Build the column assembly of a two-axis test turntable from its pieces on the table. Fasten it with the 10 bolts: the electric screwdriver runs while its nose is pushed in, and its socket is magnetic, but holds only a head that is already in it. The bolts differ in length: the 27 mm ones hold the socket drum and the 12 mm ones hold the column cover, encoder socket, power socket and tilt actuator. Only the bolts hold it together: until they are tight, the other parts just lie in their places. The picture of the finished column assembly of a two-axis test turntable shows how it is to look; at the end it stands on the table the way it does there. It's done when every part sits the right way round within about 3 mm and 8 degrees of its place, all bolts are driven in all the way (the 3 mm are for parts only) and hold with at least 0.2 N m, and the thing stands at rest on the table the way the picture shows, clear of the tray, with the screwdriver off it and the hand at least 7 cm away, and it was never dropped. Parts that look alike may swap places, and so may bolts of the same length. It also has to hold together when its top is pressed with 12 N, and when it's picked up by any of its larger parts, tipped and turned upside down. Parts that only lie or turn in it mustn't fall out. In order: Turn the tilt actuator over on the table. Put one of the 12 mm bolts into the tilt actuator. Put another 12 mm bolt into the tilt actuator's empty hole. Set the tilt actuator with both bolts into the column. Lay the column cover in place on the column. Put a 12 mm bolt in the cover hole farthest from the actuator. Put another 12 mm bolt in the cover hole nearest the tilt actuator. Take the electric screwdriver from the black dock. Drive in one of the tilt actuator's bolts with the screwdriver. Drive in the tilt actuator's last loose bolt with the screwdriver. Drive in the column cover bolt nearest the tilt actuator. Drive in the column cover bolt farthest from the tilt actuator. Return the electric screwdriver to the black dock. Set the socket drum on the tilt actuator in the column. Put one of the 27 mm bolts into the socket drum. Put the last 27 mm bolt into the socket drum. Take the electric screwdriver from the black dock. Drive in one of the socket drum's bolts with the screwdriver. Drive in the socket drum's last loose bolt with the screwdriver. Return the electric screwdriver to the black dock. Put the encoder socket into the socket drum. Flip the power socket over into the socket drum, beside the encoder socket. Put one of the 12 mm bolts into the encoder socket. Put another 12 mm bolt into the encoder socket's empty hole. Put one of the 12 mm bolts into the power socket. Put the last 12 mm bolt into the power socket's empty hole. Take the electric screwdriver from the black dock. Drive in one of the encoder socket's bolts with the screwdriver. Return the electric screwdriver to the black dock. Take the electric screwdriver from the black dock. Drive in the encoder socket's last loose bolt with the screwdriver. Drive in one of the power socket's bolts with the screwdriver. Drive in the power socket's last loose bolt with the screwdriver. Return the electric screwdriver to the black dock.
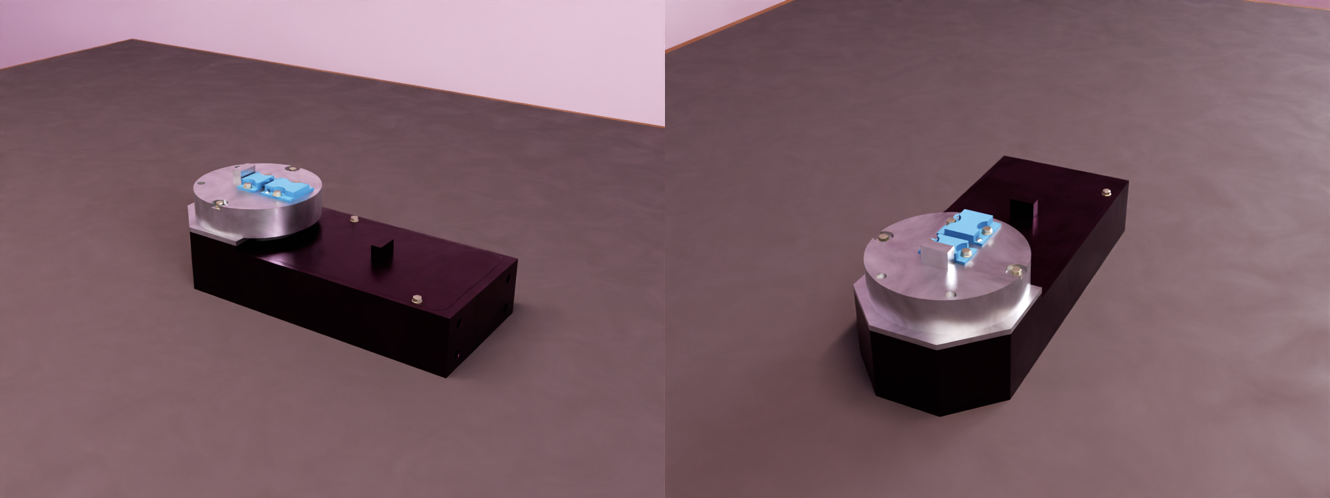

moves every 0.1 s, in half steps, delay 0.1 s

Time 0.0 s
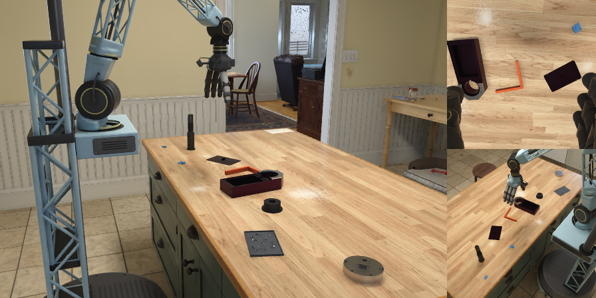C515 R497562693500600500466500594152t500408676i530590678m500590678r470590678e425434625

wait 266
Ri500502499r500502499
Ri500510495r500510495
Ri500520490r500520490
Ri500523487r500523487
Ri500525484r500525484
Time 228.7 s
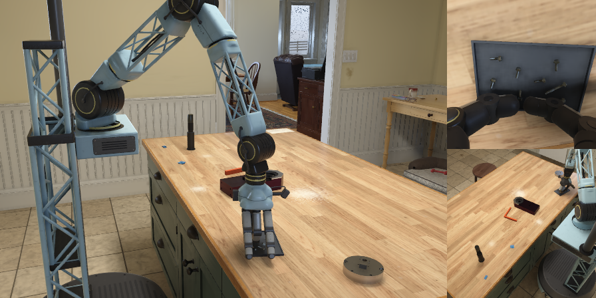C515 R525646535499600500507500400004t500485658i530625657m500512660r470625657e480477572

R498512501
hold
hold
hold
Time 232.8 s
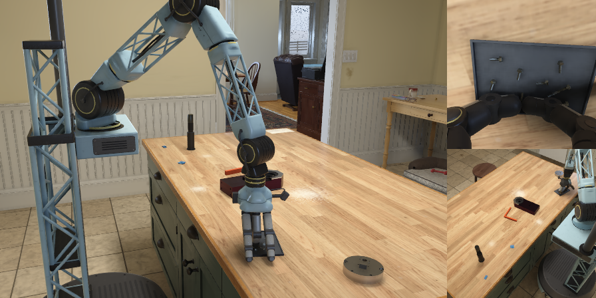C515 R524648535499600500508500400000t500487658i530622659m500510660r470622659e481478572

Ri500494505r500494505
R498496501i500495504
R498492501r500497502
R498490501i500498501
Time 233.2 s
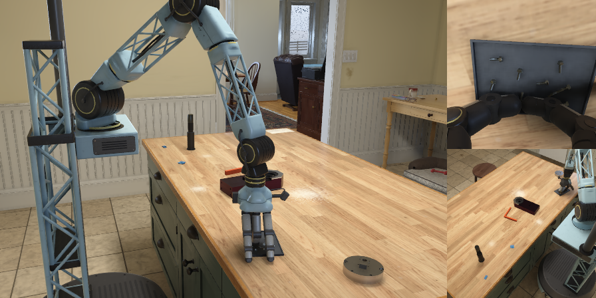C515 R524648535499600500508500400000t500487658i530615665m500510660r470615665e480478572

R500490500
R500490500
R502492499
hold
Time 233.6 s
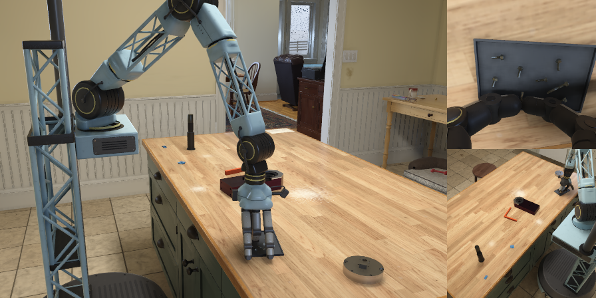C515 R524646536499600500508500400000t500487658i530613666m500510660r470613666e479477573

R500498500
hold
hold
hold
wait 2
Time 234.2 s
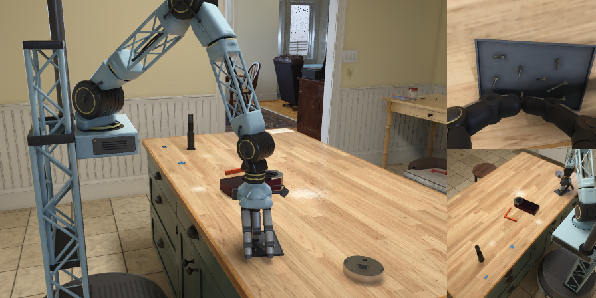C515 R524645536499600500508500400000t500487658i530613666m500510660r470613666e479476573

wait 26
Rm500498499
hold
hold
hold
hold
hold
hold
hold
hold
hold
hold
hold
hold
hold
hold
hold
R500498500
R499494503
R498490508501502502500
R498486523501506506500
R496484540500510512500
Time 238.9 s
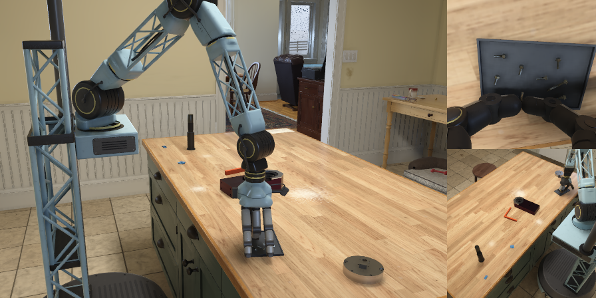C515 R524644536499600500508500400000t500487658i530613666m500510660r470613666e479476574

R492484564499514517500
R488486580499518522500
R487488590501520525500
R487488593503522528500
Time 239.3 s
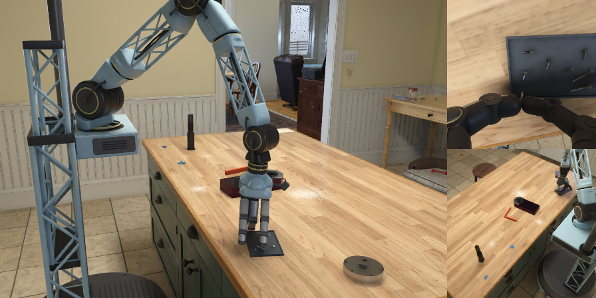C515 R522641548488599501497501400000t500487658i530613666m500510660r470613666e483474587

R488490594504522530500
R488492594504522530500
R488492594506522529500
R488488594506522529500
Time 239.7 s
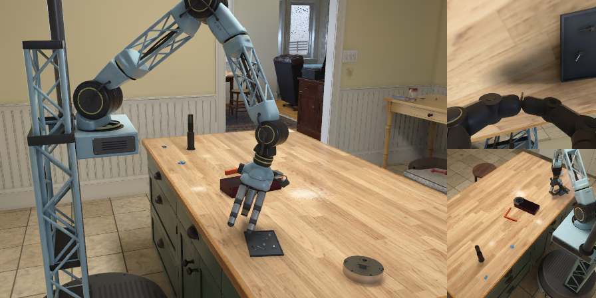C515 R519639568470595507481501402000t500488658i530613666m500510660r470613666e489477602

R487488597508522528500e518518529
R485490598510522527500
R485490594511524526500
R486490596514524527500
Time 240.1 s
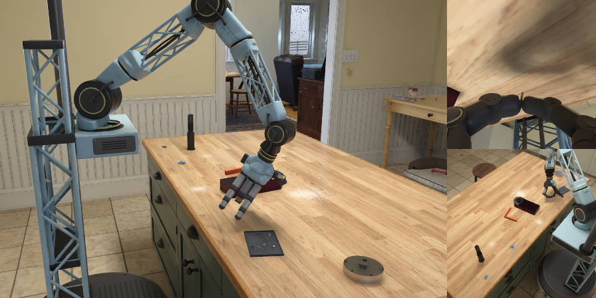C515 R516636588454587517465500406000t500488658i530613666m500510660r470613666e492480610

R484490597516522526500
R483490595516522526500
R485490594516524526500
R483492595517524524500
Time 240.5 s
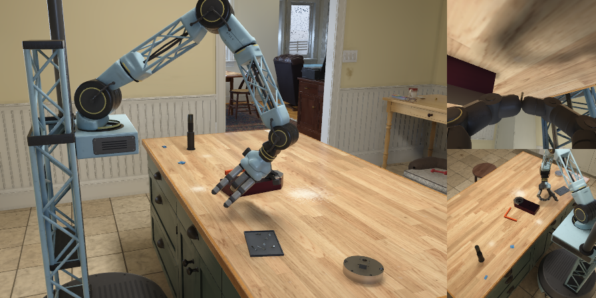C515 R512633608443576532450500413000t500488658i530613666m500510660r470613666e495484613

R484490592519524523500
R484490592520524521500
R485492589520524521500
R484494585519522519500
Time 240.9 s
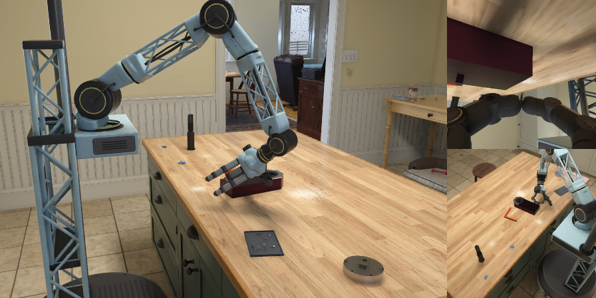C515 R509631628439561550436500423000t500488658i530613666m500510660r470613666e498488614

R488498568517518516500
R490500553512514512500
R494504532510510508500
R495506519
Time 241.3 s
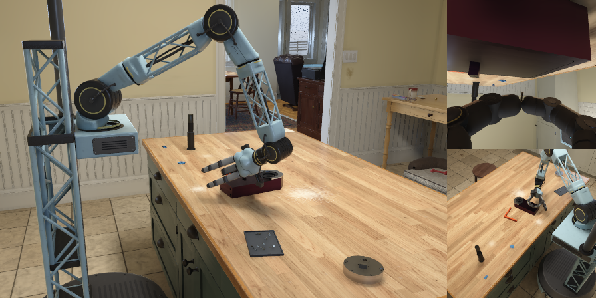C515 R506630643440548563427500431000t500488658i530613666m500510660r470613666e500492613

R500504507503504501500
hold
hold
hold
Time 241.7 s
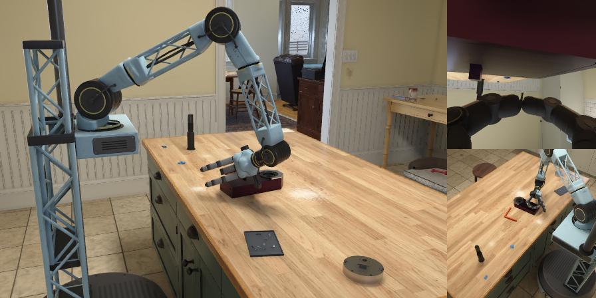C515 R506631646441546566425500433000t500488658i530613666m500510660r470613666e501493612

hold
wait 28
R499496498
R500492496500498500500
R503490489499494498500
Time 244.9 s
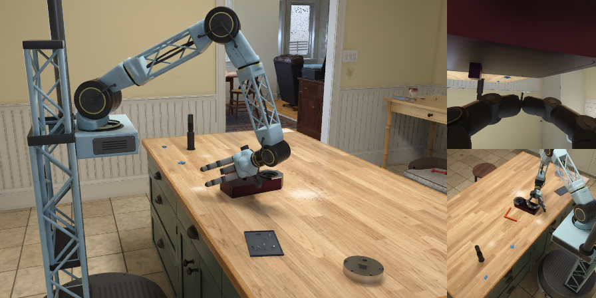C515 R506630646441546566425500433000t500488658i530613666m500510660r470613666e501493612

R505490478495488496500
R507492463492480491500
R509494450490472487500
R513500440489468486500
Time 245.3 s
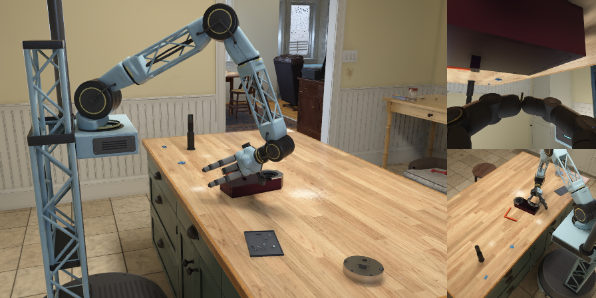C515 R507628640436551558433501426000t500488658i530613666m500510660r470613666e500491614

R516504434488464484500
R515506429488462484500
R515508429488462481500
R514508428490462480500
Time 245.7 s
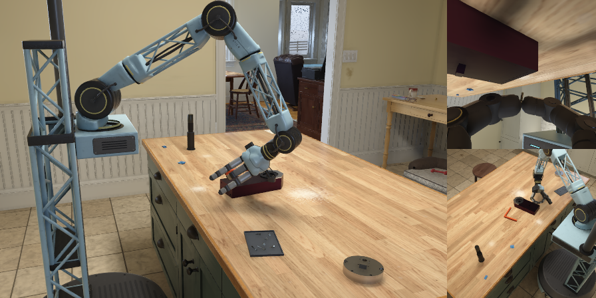C515 R510630625431562537454501411000t500488658i530613666m500510660r470613666e499489618

R515508429492460479500
R515508425492460479500
R515510422492460476500e485478502
R513510419494458475500
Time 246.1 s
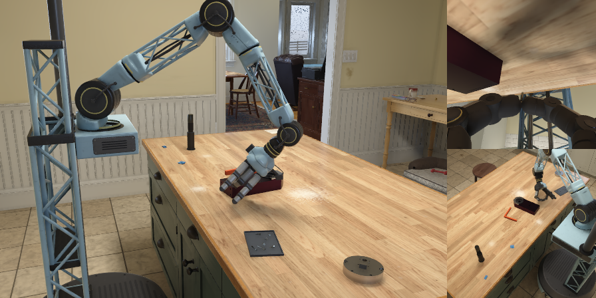C515 R513632609434574515480502402000t500488658i530613666m500510660r470613666e497486620

R513510419497458476500
R513510422499458475500
R513508419499458475500
R511508415501456476500
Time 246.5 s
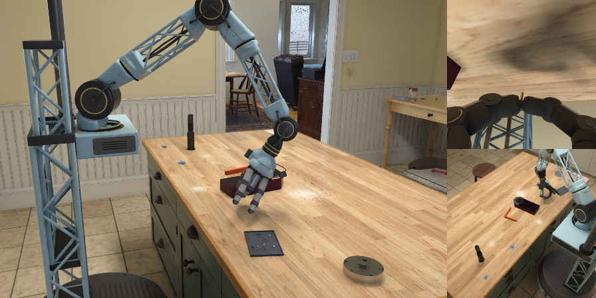C515 R516634592447584496510502401000t500488658i530613666m500510660r470613666e493481618

R512510413503456475500
R511510411508456474500
R511510411509456476500
R513510410510456475500
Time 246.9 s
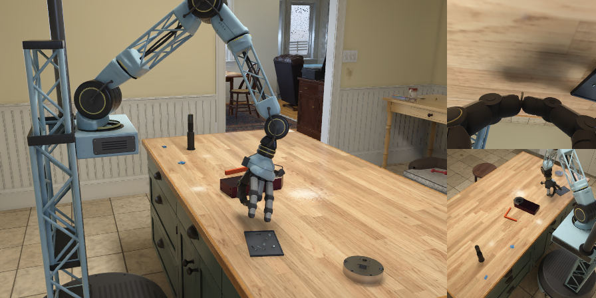C515 R519636573465593486541502409000t500488658i530613666m500510660r470613666e489475611

R514512412513456475500
R512510413514456477500
R513510414515458479500e472494414
R511512415516460481500e476502416
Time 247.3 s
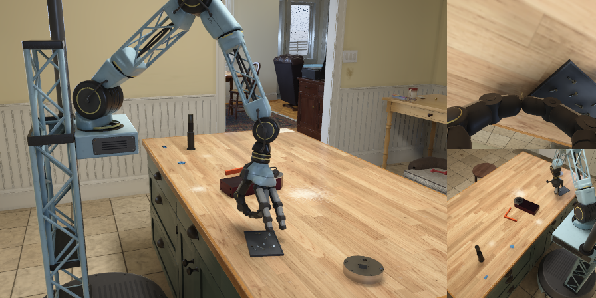C515 R523639555484598487568502427000t500488658i530613666m500510660r470613666e483471595

R510516417516460483500e474510405
R509520424517464485500e472516397
R508520441514472489500
R506518461509482492500
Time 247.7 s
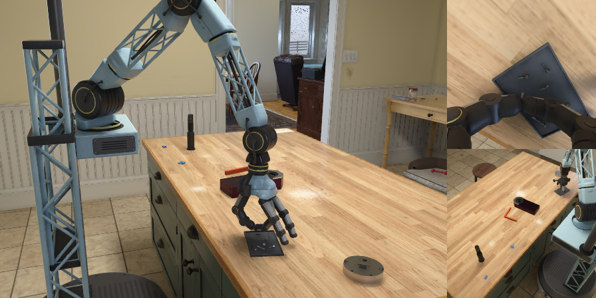C515 R525642539497600497586501448000t500488658i530613666m500510660r470613666e478473576

R504516479506490494500
R499514491
hold
hold
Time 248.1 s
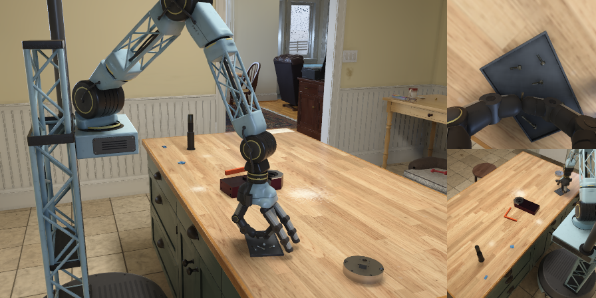C515 R526645535500600500589500454000t500488658i530613666m500510660r470613666e476477566

hold
hold
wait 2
R500504500
R500508500
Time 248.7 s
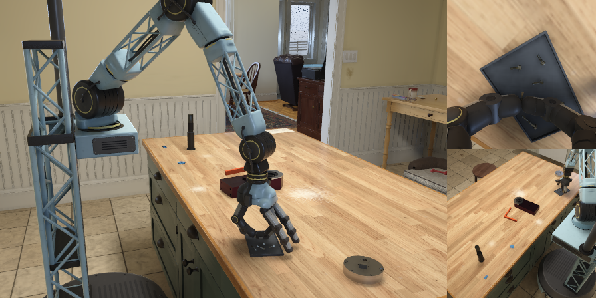C515 R526645535500600500589500454000t500488658i530613666m500510660r470613666e475477565

R500510500
R500508500
hold
hold
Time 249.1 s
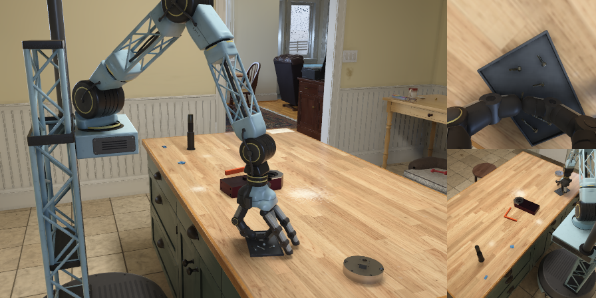C515 R526647535500600500589500454000t500488658i530613666m500510660r470613666e476478565

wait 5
R498502501
hold
R500502500
R500502500
hold
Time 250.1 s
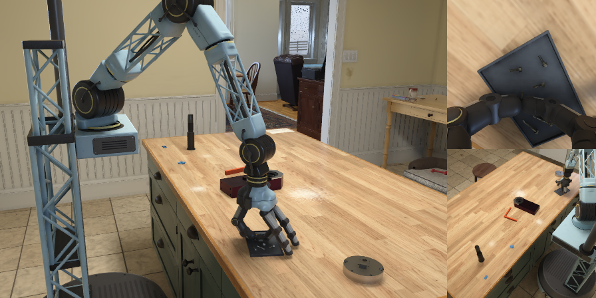C515 R526648535500600500589500454000t500488658i530613666m500510660r470613666e476478565

hold
R500500500
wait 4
Rt500501500m500499500
Rt500499500m500501500
hold
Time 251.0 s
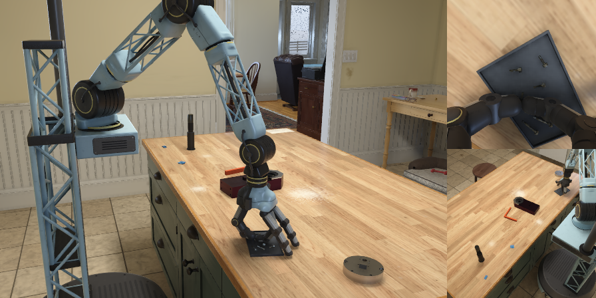C515 R526648535500600500589500454000t500488658i530613666m500510660r470613666e477478565

Rt500498500m500502500
Rt500497500i500504497m500503500r500504497
Rt500497500i500507495m500503500r500507495
Ri500509493r500509493
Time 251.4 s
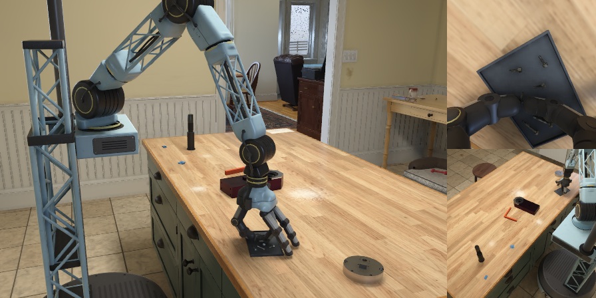C515 R526648535500600500589500454003t500486658i530615665m500512660r470615665e477478565

Ri500507494r500507494
R500496500i500505496
R500492500t500499500m500501500r500503497
R500488500t500496500m500504500
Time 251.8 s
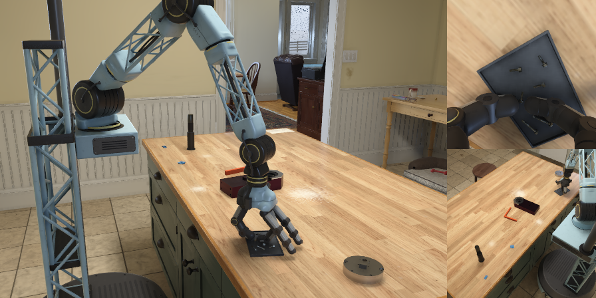C515 R526647535500600500589500454006t500484658i530624658m500514660r470623658e476478565

R499484498t500492500m500508500
R499482498
R500484500
R500486500
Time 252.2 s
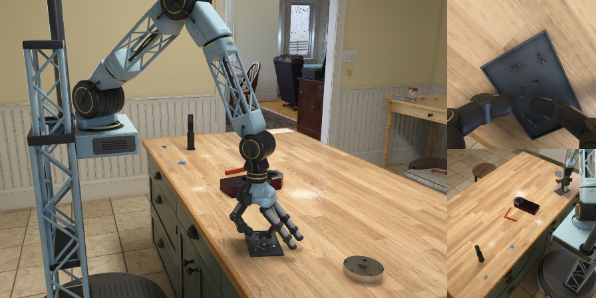C515 R526644535500600500589500454020t500478658i530624657m500521660r470624657e475476565

R502488499
hold
hold
hold
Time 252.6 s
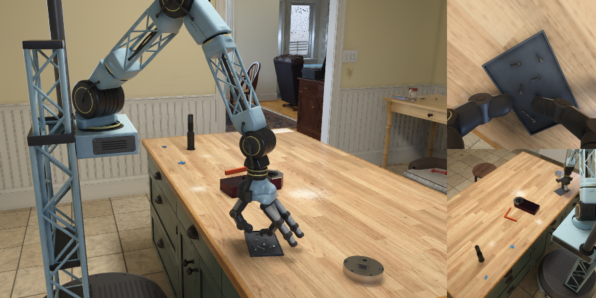C515 R526642535500600500589500454022t500476658i530624657m500522661r470624657e474475566

hold
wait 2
R498500501500498500500
hold
hold
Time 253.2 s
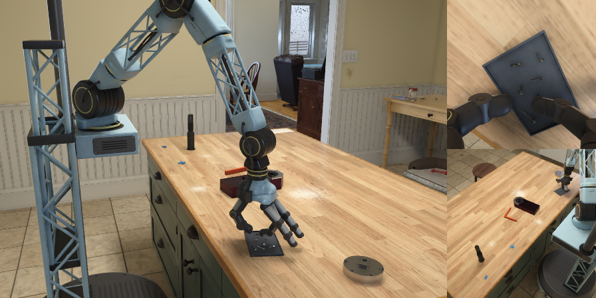C515 R526642535500600500589500455022t500476658i530624657m500522661r470624657e474475566

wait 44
Rt500502500m500499500
R500502500500506500500t500505500m500495500
R500506500500512500500t500506500m500494500
R500510500500514500500m500494500
R499512498500514500500t500503500m500495499
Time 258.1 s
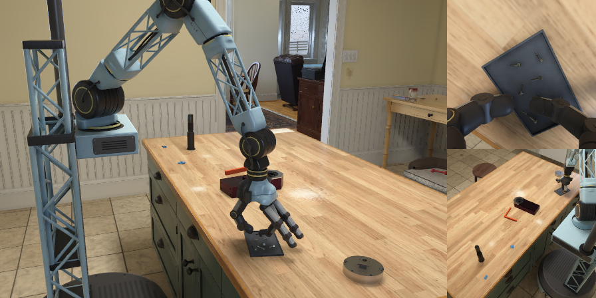C515 R526643535500600500587500451015t500480658i530624657m500518661r470624657e475475566

R499508498500510500500t500503500
Rt500499500m500499500
Rt500502498i500498501m500494497r500498502
Rt500505497i500495505m500489495r500494505
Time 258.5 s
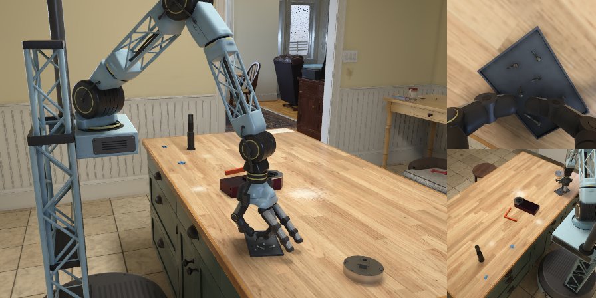C515 R526645534500600500583500445008t500483658i530624657m500514660r470624657e476476566

Rt500507496i500493506m500487493r500493506
Ri500492506m500492496r500492506
Rt500499502i500504496m500507504r500505496
Ri500507494
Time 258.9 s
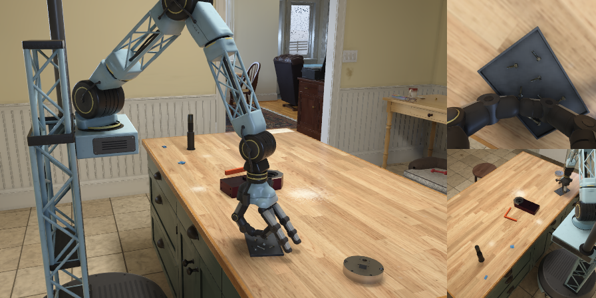C515 R526645534500600500583500445000t500486656i530618663m500505656r470618662e476476566

hold
hold
hold
hold
hold
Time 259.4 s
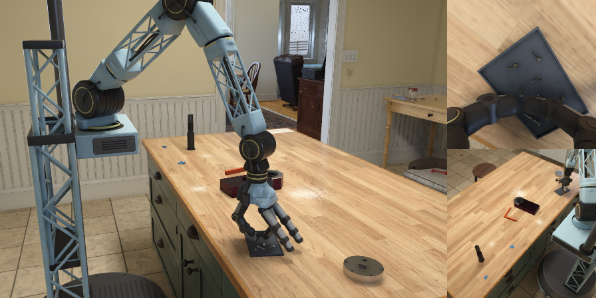C515 R526645534500600500583500445004t500485658i530625657m500513660r470625657e476476566

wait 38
R500502500
R500506500
R500512500
R500514500
R501514502
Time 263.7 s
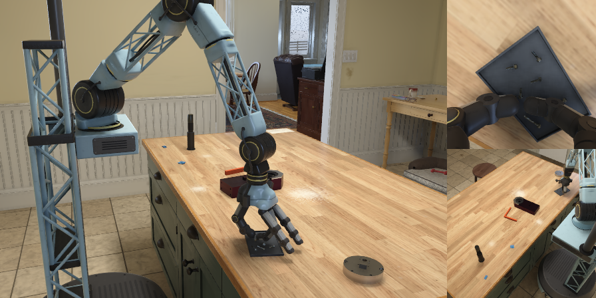C515 R526646534500600500583500445004t500485658i530625657m500513660r470625657e476477566

R501512502
hold
hold
hold
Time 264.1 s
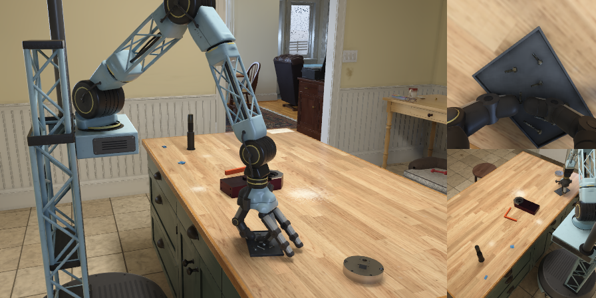C515 R526648535500600500583500445004t500485658i530625657m500513660r470625657e478479566

hold
hold
hold
hold
hold
hold
hold
hold
R498498501
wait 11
R501502502
hold
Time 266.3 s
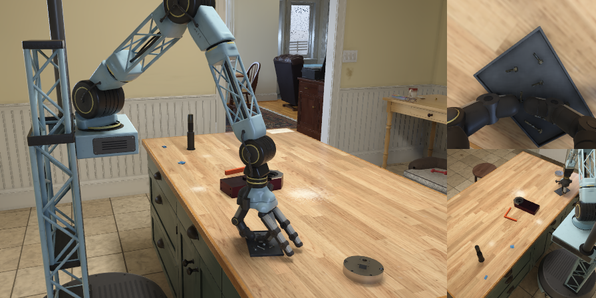C515 R526648535500600500583500445004t500485658i530625657m500513660r470625657e477479566

hold
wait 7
Rt500502500m500498500
Rt500505500m500495500
hold
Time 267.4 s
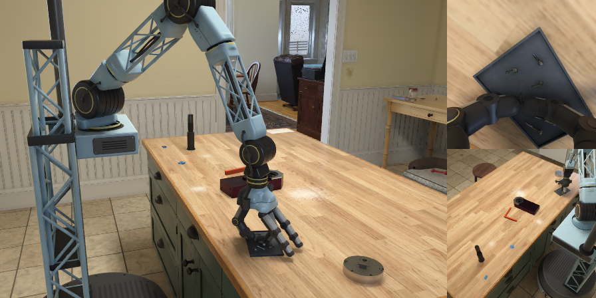C515 R526648535500600500583500445003t500486658i530625657m500512660r470625657e478479566

Rt500505500m500495500
R498500501t500500499i500498501m500498498r500498501
Ri500495504r500495504
Ri500493506r500493506
